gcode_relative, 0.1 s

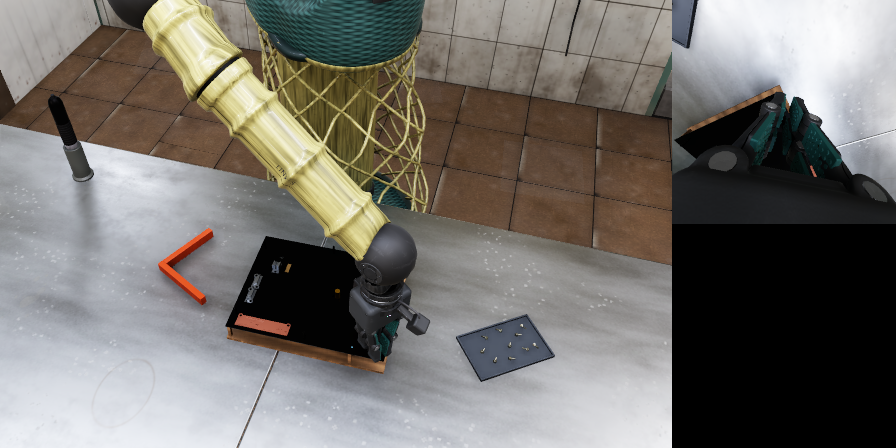R 825 -297 855, -3 -1 -100, 20 -98 0, 9. Base. Camera 1346 -575 1762, -64 26 -73, 38 93 0

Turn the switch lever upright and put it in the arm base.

G91 G1 X-0.4 Y-0.3 Z-0.3 A-0.2 B0.3 C-4.2 S0.0
